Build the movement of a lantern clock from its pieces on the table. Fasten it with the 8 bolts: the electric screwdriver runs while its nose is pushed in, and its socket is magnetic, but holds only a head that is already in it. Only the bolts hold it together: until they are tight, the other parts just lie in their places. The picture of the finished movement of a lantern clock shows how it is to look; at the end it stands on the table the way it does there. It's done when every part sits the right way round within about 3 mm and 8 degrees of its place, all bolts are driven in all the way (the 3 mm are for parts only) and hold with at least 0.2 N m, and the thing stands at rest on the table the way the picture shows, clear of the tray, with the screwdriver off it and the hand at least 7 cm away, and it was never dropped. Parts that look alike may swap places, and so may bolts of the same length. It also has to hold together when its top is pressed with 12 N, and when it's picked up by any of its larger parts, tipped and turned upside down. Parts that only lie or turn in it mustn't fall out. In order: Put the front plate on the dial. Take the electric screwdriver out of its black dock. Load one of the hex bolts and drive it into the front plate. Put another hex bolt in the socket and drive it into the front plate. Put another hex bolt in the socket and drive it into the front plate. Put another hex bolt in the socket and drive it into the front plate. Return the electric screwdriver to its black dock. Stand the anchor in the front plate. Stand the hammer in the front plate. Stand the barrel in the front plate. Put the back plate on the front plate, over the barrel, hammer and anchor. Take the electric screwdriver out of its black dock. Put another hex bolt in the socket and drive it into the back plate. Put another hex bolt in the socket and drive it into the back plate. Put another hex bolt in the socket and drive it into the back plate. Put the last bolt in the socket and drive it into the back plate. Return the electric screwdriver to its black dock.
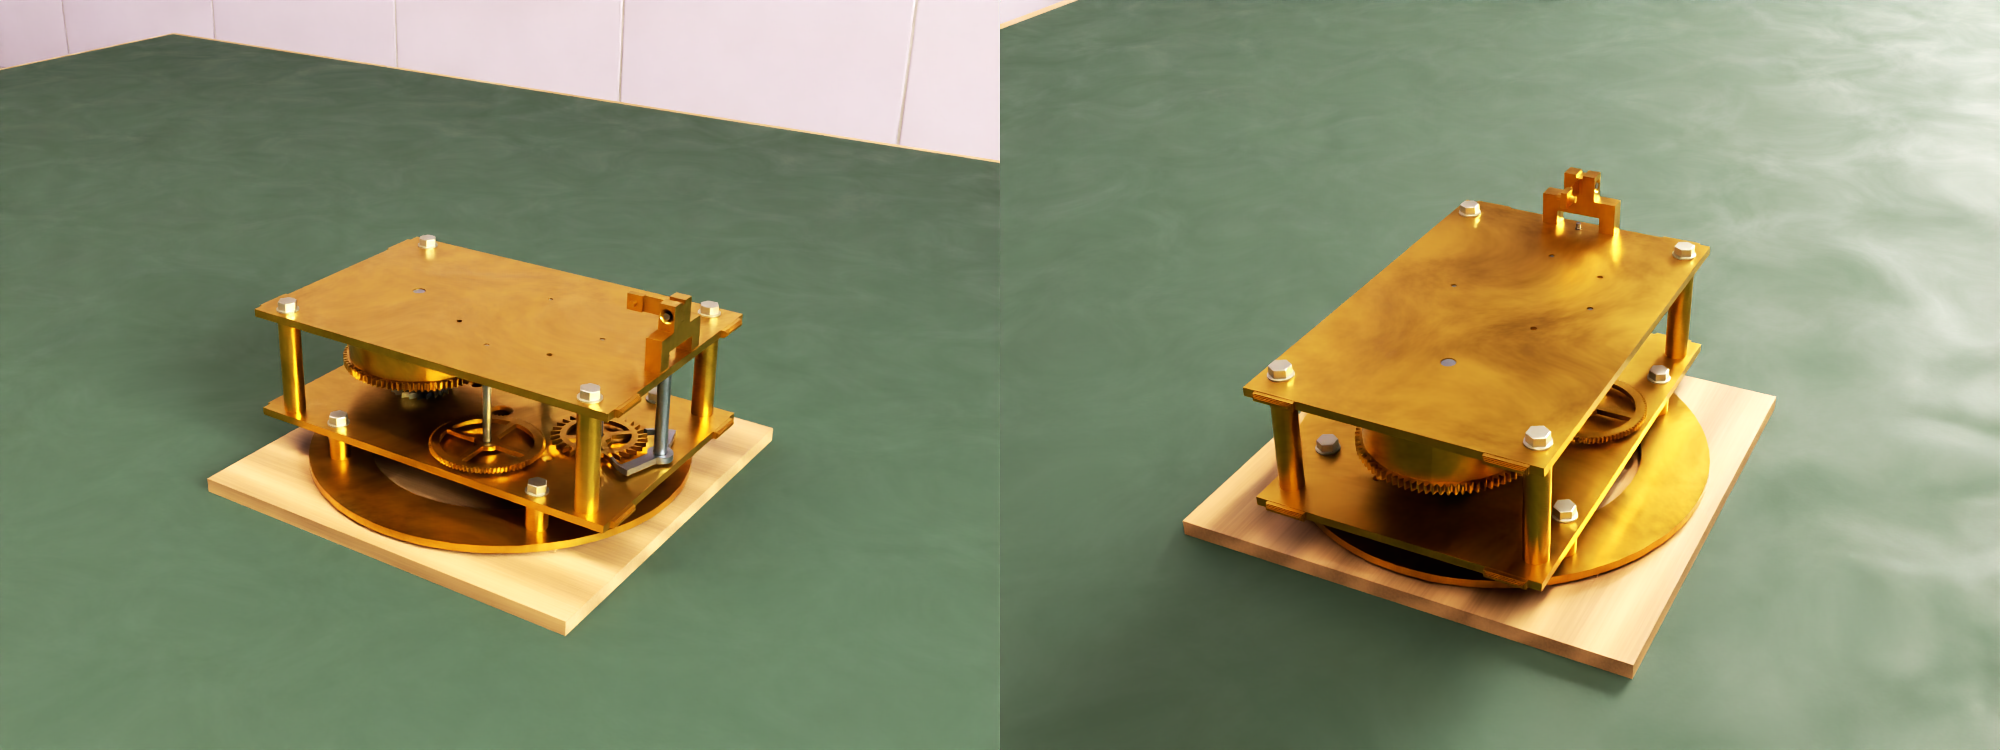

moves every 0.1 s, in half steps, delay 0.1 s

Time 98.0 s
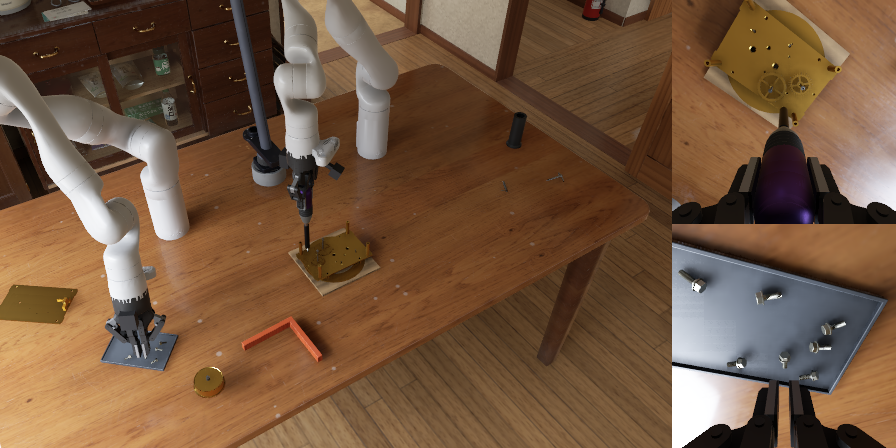C544 R394794442504596471600499510007e346655489 L481749524501600500463500407033e483643597

R500522502
R500512502 L500504502
Re495508495
R500502500
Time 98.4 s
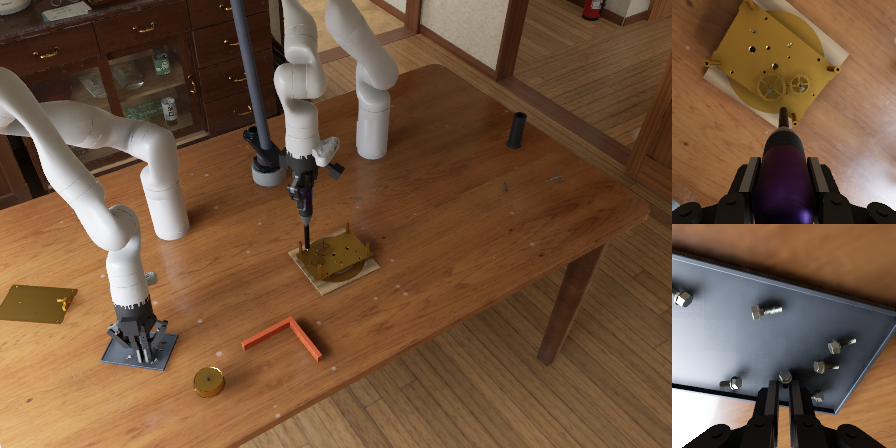C544 R394797443504596471599499510007e345658487 L481750524501600500463500407033e483643597

hold
hold
R500502500500500500495
hold
hold
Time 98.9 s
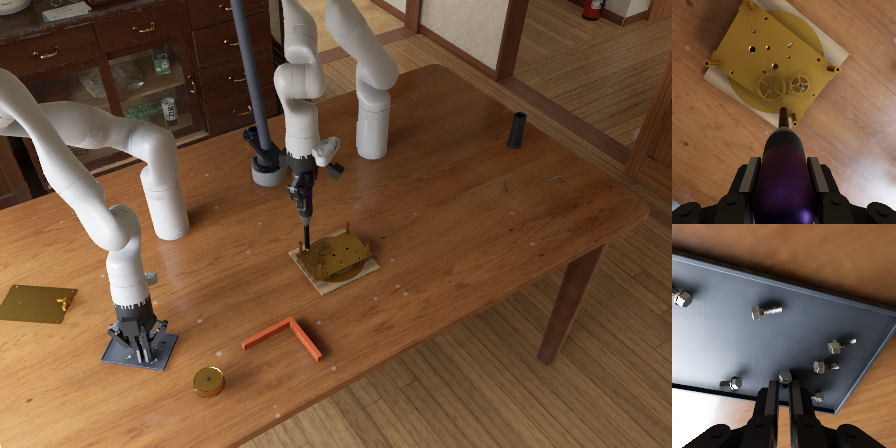C544 R394797443504596471599499510003e345658487 L481750524501600500463500407033e483643597

hold
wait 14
L502502500
L502498502
L502496502
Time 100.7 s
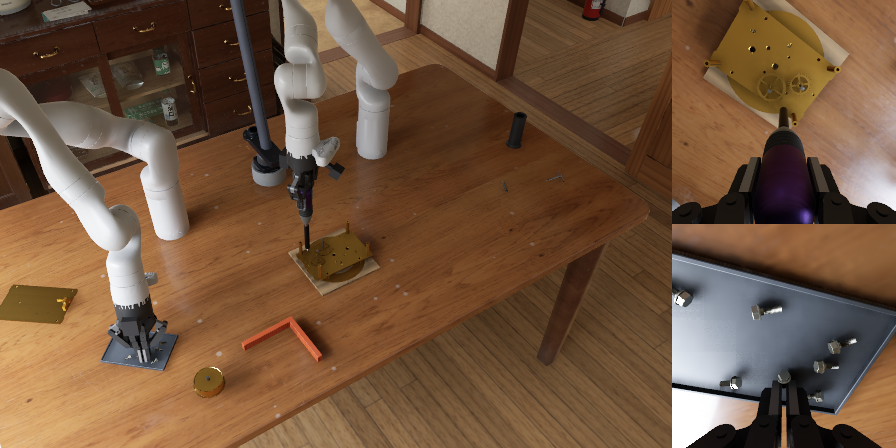C544 R394797443504596471599499510002e345658487 L482750524501600500463500407033e484643597

L500494502
L500494502
L500496500
L502500500
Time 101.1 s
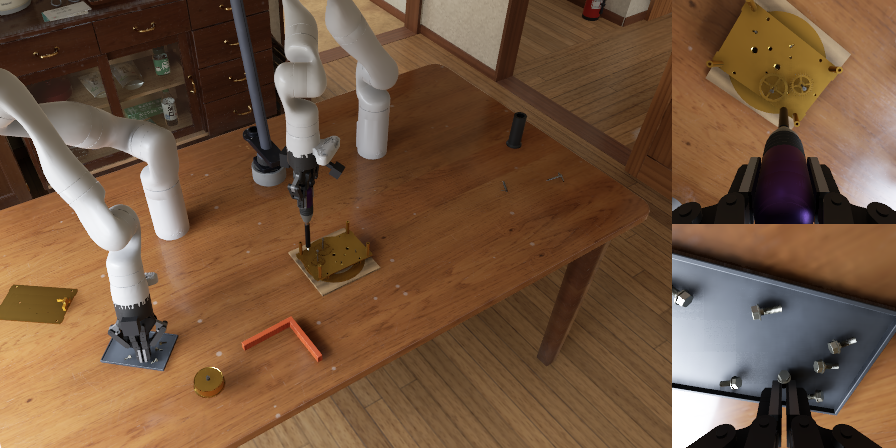C544 R394797443504596471599499510002e345658487 L482749524502600500463500407033e484643598

L500502498
L500504500
hold
L500504500
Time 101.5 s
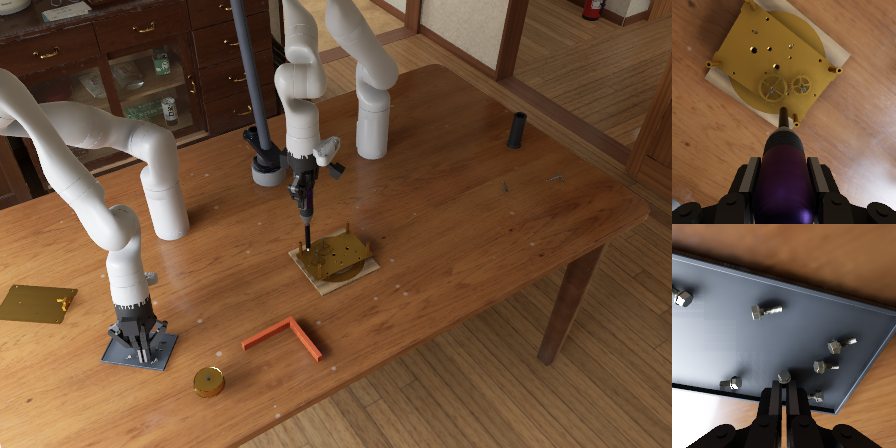C544 R394797443504596471599499510002e345658487 L482750524501600500463500407033e484643598

hold
L500506500
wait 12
L500502500
L500498502
L500496500
